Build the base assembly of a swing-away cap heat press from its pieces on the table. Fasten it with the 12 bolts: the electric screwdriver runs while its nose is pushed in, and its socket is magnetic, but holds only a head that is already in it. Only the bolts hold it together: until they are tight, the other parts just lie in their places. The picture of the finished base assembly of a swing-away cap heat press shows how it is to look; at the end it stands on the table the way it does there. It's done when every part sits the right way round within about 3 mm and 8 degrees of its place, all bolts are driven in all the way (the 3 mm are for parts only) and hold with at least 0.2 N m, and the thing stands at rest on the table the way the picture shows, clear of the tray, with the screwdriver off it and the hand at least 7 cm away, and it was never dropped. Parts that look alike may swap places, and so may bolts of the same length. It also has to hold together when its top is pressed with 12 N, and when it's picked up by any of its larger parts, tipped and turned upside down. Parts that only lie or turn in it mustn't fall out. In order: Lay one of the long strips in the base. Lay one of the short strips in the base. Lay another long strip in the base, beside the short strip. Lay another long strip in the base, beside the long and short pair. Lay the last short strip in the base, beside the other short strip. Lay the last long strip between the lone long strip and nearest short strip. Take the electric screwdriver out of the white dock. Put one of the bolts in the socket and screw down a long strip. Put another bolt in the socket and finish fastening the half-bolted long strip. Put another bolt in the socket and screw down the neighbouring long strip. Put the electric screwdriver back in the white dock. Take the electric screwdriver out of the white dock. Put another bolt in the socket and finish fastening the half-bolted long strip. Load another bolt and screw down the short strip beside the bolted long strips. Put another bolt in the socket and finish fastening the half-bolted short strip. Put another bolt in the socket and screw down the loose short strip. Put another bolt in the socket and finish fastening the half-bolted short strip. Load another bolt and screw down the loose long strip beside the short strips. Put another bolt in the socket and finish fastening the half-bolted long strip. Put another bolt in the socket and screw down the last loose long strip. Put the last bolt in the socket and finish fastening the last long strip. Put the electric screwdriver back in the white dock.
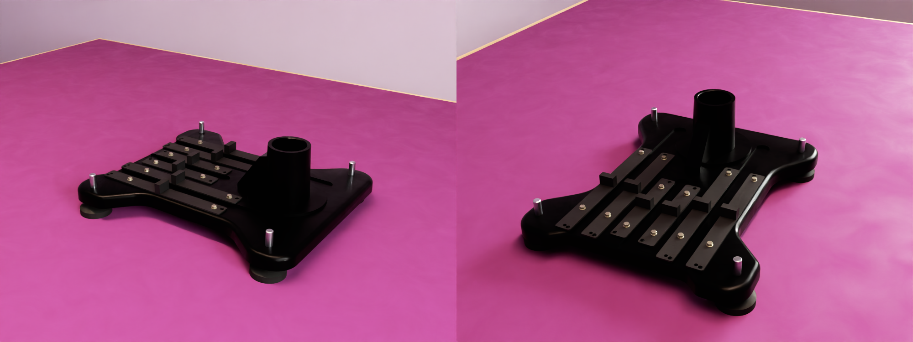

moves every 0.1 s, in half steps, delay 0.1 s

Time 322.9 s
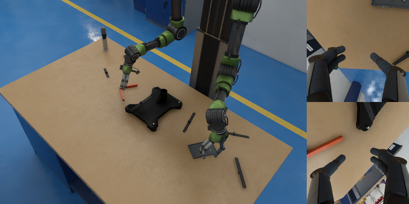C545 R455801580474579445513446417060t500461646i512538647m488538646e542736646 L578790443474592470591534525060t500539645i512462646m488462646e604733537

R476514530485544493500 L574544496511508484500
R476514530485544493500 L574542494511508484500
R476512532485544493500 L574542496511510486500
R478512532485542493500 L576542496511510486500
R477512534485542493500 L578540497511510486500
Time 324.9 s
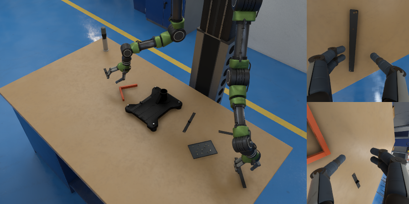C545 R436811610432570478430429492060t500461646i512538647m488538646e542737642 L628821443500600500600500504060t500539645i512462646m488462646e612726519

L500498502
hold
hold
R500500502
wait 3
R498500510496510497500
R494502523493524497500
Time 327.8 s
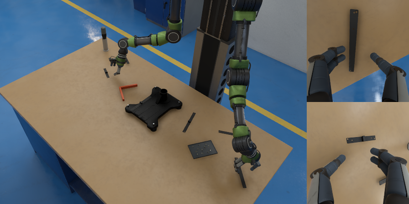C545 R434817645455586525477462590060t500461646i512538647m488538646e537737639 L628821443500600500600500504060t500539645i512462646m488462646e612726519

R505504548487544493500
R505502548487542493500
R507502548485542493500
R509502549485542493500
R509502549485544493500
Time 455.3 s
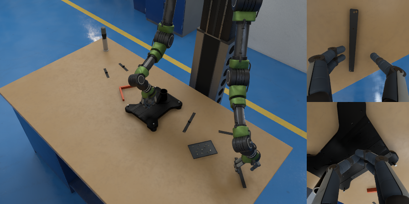C545 R498810547499600501402500481000t500496644i512503645m488503644e521734617 L628821443500600500600500504060t500539645i512462646m488462646e612726519

R472480560502524500500t500505497i500497498m500497499
R465494579502532500500t500496500i500506501m500506501
R464506591502538500500t500486502i500515502m500515502
R464512595502540500500t500483502i500517502m500517502
R468512596504540501500
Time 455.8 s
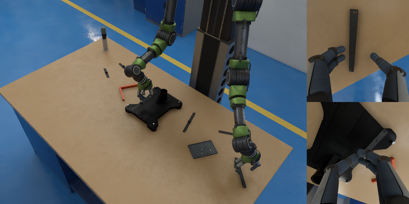C545 R492807561500600501400500503004t500489644i512510646m488510646e524736628 L628821443500600500600500504060t500539645i512462646m488462646e612726519

R468512596504540501500
R468510596504540501500
R468508596504540503500
R466506593504538503500
R460506590504538503500
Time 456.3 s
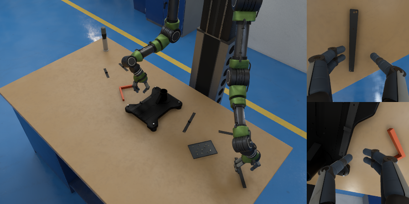C545 R484810582500600504406499533025t500478645i512520647m488520647e532737639 L628821443500600500600500504060t500539645i512462646m488462646e612726519

R456506589504538503500
R455506589504538503500
R456508589502538502500
R460508590502538502500
R464510591502538500500
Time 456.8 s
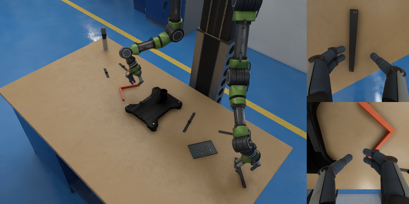C545 R475811602501600505419498559025t500478645i512520647m488520647e538737642 L628821443500600500600500504060t500539645i512462646m488462646e612726519

R466510593502538500500
R468512594502538502500
R468512596504538503500
R467514600504538503500
R462514601502538502500
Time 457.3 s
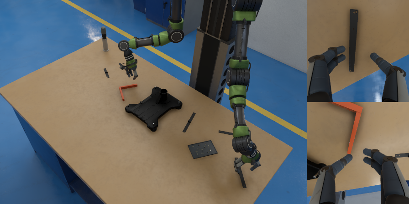C545 R468814622502600505440497580025t500478645i512520647m488520647e540737640 L628821443500600500600500504060t500539645i512462646m488462646e612726519

R458512602499538504500
R456512602499538504500
R454510603498538502500
R453508605498540502500
R455504607498540502500
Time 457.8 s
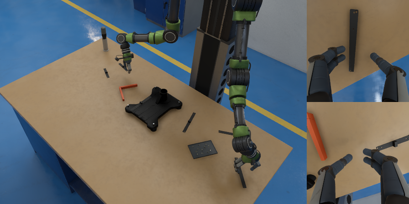C545 R458817644502600503466498594025t500478645i512520647m488520647e533737639 L628821443500600500600500504060t500539645i512462646m488462646e612726519

R461504607497538504500
R469504598497532504500
R476506585498528502500
R483510566500520502500
R491518545500514500500
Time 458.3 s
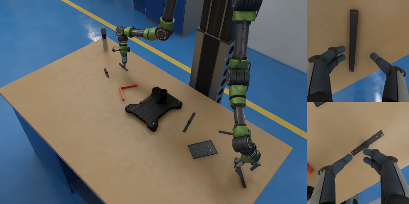C545 R451818665501600500492500600025t500478645i512520647m488520647e522736644 L628821443500600500600500504060t500539645i512462646m488462646e612726519

R497518524
hold
hold
hold
hold
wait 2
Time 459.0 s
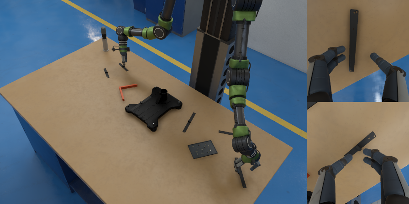C545 R450820670501600500496500600025t500478645i512520647m488520647e519736647 L628821443500600500600500504060t500539645i512462646m488462646e612726519

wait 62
R500502502t500501500i500499500m500499500
R499506504t500504499i500496499m500497499
R497510504t500509497i500493498m500493498
R495510503t500513495i500489496m500490496
R495510505t500511496i500491497m500491497
R495512505500500502500t500495503i500503502m500503502
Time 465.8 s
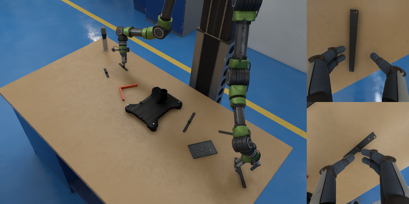C545 R449822670501600500496500600012t500486643i512515645m488515645e518736648 L628821443500600500600500504060t500539645i512462646m488462646e612726519

R497512504t500491504i500507503
R500514502
R502514502
R502514502
R502512502
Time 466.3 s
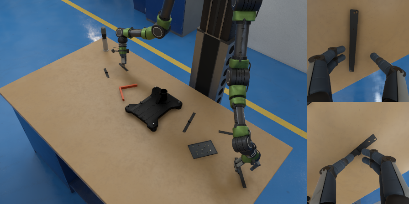C545 R448825670500600500496500600019t500481645i512517647m488517647e517735649 L628821443500600500600500504060t500539645i512462646m488462646e612726519

R500512500
R500510500
R500508500
R502504502
R502504502
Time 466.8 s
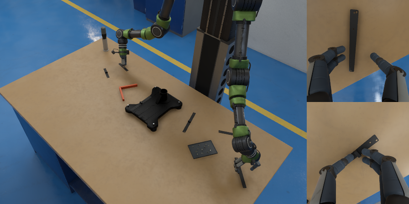C545 R448828670500600500496500600019t500481645i512518647m488517647e515735649 L628821443500600500600500504060t500539645i512462646m488462646e612726519

R502504502
R502504502
R502504500
R502504500
R502500500
hold
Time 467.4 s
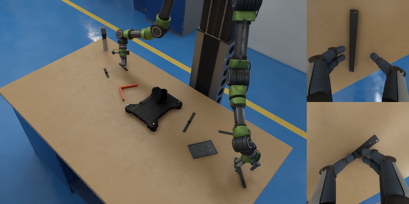C545 R449828670500600500496500600019t500481645i512518647m488517647e515735650 L628821443500600500600500504060t500539645i512462646m488462646e612726519

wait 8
Rt500504500i500495500m500494500
hold
Rt500505500i500495500
Rt500505500i500495500m500494500
Rt500505500i500495500m500494500
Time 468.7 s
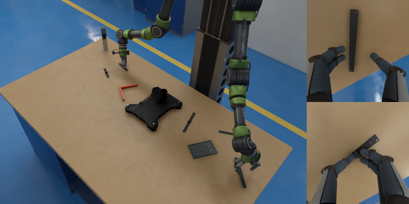C545 R449828670500600500496500600010t500485645i512513647m488512647e515735649 L628821443500600500600500504060t500539645i512462646m488462646e612726519

Rt500505500i500495500m500494500
Rt500505500i500495500m500494500
Rt500505500i500495500
Rt500502499i500498499m500498499
Rt500507496i500494497m500495497
Rt500511494i500491495m500493496
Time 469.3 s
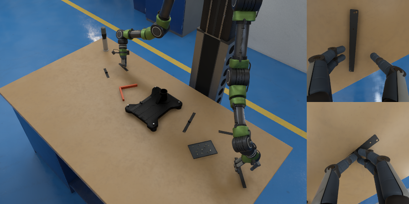C545 R449828670500600500496500600000t500490646i512509648m488504647e515735649 L628821443500600500600500504060t500539645i512462646m488462646e612726519

R500500502t500512494i500490495m500493496
Ri500489496m500494497
hold
Ri500489496
hold
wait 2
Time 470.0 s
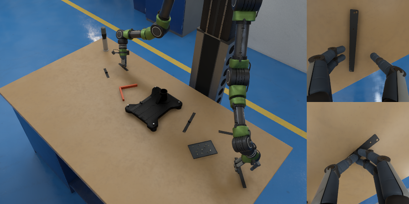C545 R449828670500600500496500600000t500492644i512508647m488500644e515735649 L628821443500600500600500504060t500539645i512462646m488462646e612726519

hold
hold
Ri500489495
hold
hold
hold
Rt500510496
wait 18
R500492500
R499474496
R491460482500496500500i500488495
R478454455500488500500
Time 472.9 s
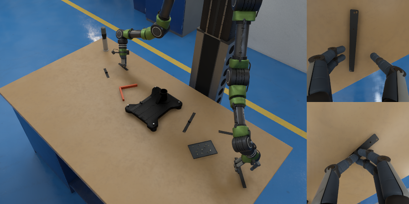C545 R448827670500600500496500600000t500492645i512508646m488500644e516735649 L628821443500600500600500504060t500539645i512462646m488462646e612726519

R469460427500482500500
R463466403500478498500
R464472391500476498500
R467476384498474500500
R476478381498474500500
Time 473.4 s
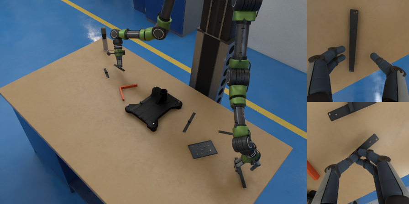C545 R442818654501600501483499599000t500492645i512509647m488500644e516735645 L628821443500600500600500504060t500539645i512462646m488462646e612726519

R482480381498474500500t500509496
R490480380498472500500
R499480380498472500500
R507482379498470500500
R515484381498470500500
